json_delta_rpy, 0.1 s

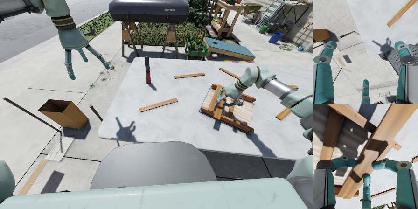R 528 -446 835, 13 20 -97, 57 79 23, 36, tips 0 -30 133, 19 15 131, -19 15 131. L 553 281 1098, 0 0 -100, 0 -100 0, 142, tips 0 82 147, 71 -41 147, -71 -41 147. Base. Head -3 51. Camera 102 -5 1359, 63 -3 -77, -5 -100 0

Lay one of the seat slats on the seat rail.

{"right": {"position": {"x": 10.7, "y": -8.1, "z": -2.6}, "rotation": {"roll": -0.5, "pitch": 0.0, "yaw": 0.0}, "grip": 0.14}, "left": {"position": {"x": 0.3, "y": 0.0, "z": -0.1}}}
